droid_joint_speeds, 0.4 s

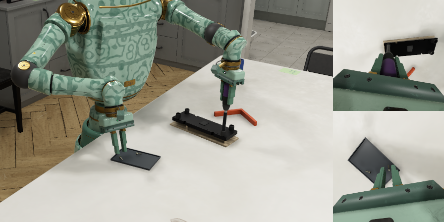R joints 56 59 -66 114 75 -91 90, 482 -294 42, 30 -4 -95, -16 -99 -1, 17. L joints 87 6 -62 54 110 -128 -12, 619 79 183, 0 -1 -100, -99 17 0, 31. Torso joints 279. Base. Camera 1615 -1150 851, -66 62 -42, 67 74 5

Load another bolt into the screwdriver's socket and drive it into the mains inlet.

[-0.02, -0.01, 0.00, -0.02, -0.04, 0.03, -0.02, 0.86, -0.01, 0.00, 0.00, 0.02, 0.00, 0.00, 0.01, 1.00, 0.000, 0.000, 0.000, 0.000]
